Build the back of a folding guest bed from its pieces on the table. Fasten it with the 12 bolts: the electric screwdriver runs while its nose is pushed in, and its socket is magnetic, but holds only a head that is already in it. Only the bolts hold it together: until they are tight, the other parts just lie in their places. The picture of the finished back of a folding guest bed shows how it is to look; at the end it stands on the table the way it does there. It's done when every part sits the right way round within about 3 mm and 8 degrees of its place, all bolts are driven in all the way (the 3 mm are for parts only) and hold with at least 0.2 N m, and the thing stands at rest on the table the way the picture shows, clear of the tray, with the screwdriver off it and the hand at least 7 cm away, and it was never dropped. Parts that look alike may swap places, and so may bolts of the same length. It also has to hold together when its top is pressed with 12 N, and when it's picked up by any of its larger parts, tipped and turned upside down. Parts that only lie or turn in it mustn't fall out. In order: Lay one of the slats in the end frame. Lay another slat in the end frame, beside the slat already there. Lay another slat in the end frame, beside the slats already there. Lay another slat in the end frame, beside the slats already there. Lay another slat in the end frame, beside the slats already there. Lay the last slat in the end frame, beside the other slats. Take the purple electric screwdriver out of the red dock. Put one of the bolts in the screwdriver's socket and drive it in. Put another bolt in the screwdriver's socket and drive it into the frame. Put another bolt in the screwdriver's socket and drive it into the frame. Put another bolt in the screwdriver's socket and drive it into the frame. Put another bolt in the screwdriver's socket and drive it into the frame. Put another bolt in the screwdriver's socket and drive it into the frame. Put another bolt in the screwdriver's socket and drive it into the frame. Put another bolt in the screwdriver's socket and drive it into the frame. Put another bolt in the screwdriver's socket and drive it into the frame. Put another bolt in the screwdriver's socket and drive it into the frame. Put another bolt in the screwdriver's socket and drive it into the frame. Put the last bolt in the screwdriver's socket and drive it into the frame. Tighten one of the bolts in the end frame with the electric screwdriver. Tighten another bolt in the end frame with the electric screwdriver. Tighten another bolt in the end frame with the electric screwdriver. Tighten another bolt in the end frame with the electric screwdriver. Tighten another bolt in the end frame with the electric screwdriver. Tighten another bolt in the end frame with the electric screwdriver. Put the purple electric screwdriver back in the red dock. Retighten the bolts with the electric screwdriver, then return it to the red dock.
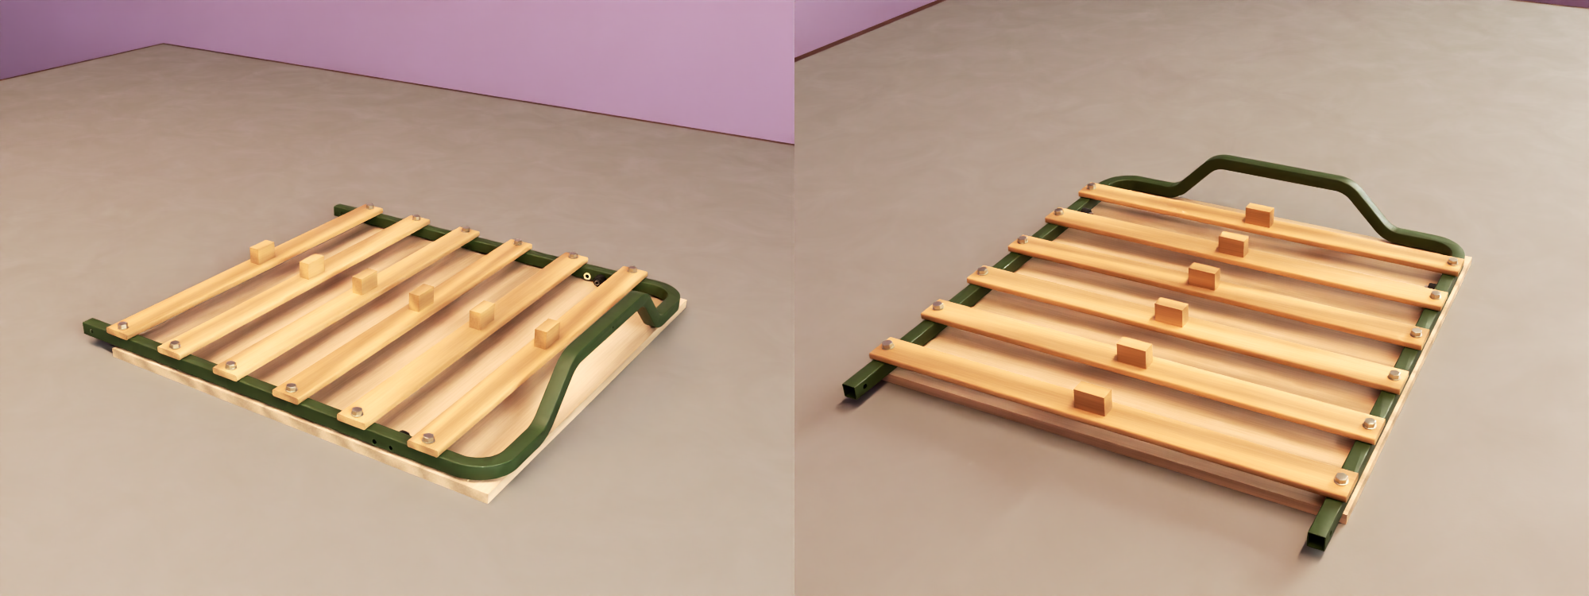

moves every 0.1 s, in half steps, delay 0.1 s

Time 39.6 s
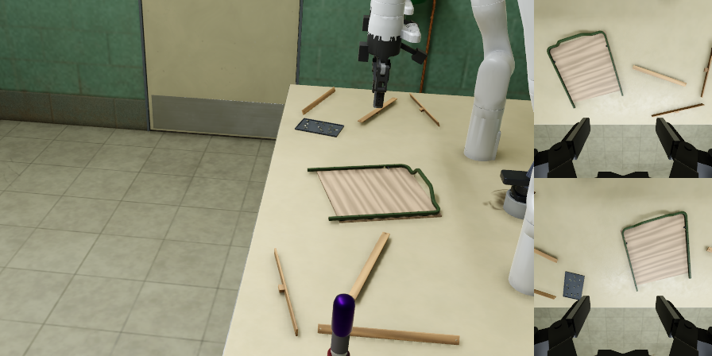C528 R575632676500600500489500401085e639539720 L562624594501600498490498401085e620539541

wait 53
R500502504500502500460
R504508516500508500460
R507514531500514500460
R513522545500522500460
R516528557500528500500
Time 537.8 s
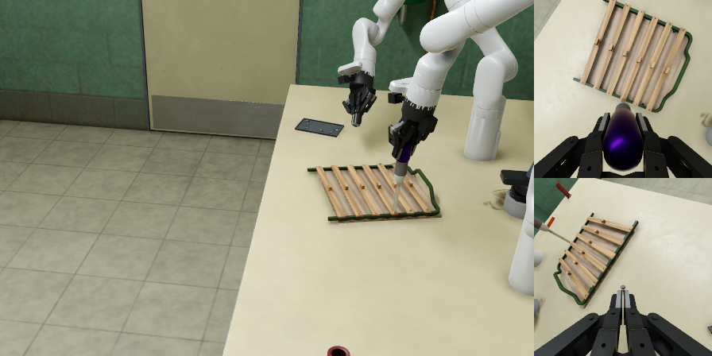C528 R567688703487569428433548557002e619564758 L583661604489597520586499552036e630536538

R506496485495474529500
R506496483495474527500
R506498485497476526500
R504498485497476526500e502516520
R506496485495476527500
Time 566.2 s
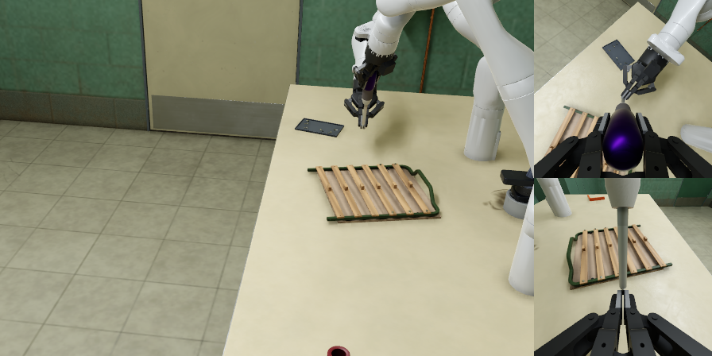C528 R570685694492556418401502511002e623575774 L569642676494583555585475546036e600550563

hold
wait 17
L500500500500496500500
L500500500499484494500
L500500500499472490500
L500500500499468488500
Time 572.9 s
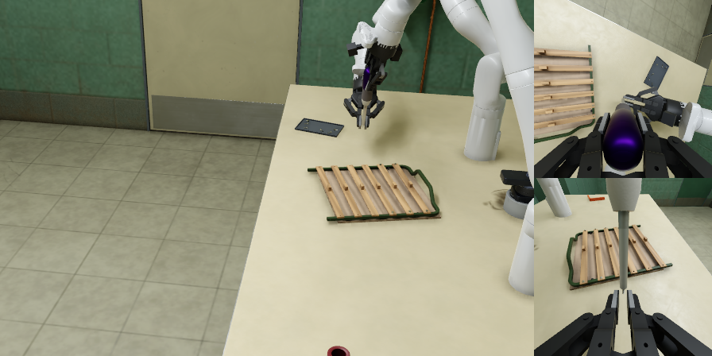C528 R571685694492556418401502511021e622575774 L568643675482592535487462592036e616549580

hold
hold
hold
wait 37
R501496506 L500492498
R502490518 L499480492
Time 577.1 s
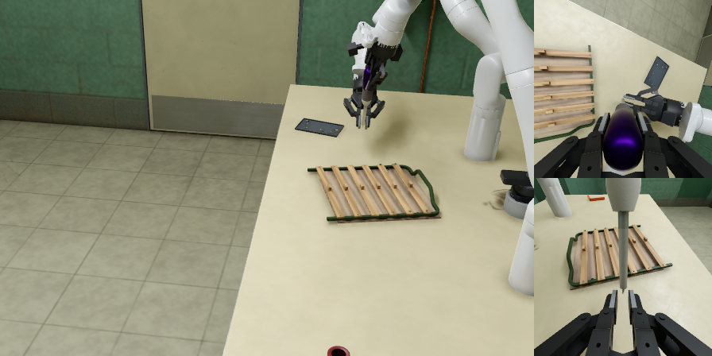C528 R570685694492556418401502511015e622575774 L568643675482592535487462592036e616549580

R500486534504502500497 L499472488500500500500
R499484542508508495500 L500474486494500501500
R493490543511514491500 L504494485486500502500
R488504538517520488500 L507516489480500502500e495516533
R485514532521522486500 L507536489472500503500
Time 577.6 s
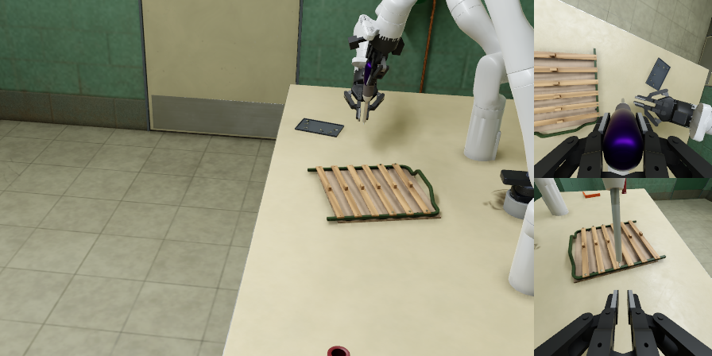C528 R570682702490561421401504516012e627570771 L569638672482593531487466593036e617548580

R485516532522524484500 L511542489468500503500
R484516536524526483500 L513542491470500505500
R484514534525526485500 L511546491472500505500
R484514534523524485500 L507548491478500502500
R482514534522524484500 L504546496486500502500
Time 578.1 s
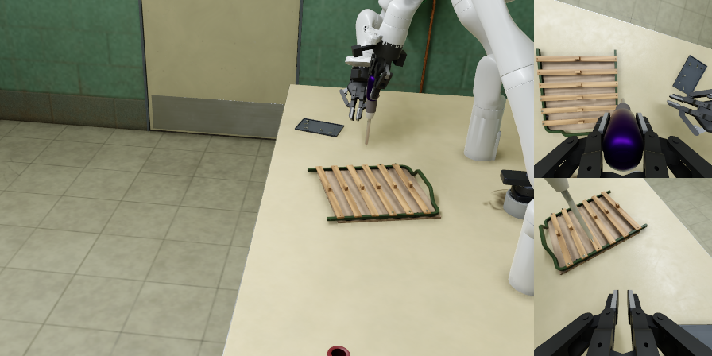C528 R566686712483577438409512540012e627560759 L571649669478597506488491599036e617557594

R482514534524526483500 L500540498494500501500
R484512534525524485500 L502534500
R486514536525524485500 L500520498498500500500
R484514536525526485500 L500504500
R486512534522526483500
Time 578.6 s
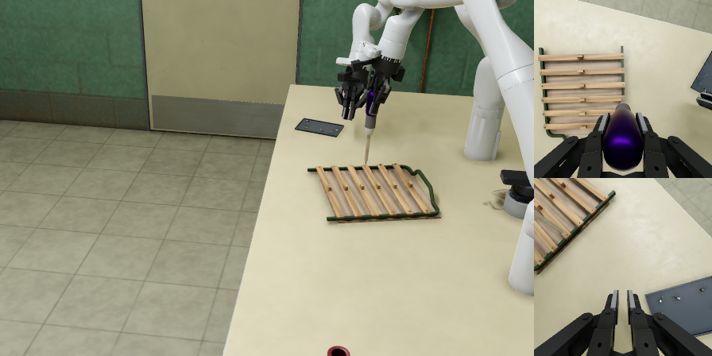C528 R561691722484590459423514562012e622554744 L572659669478598499488498599036e616561600

R484510536524524483500
R484512534524524483500
R483512532524524483500
R486514534524524483500
R486514534524524483500
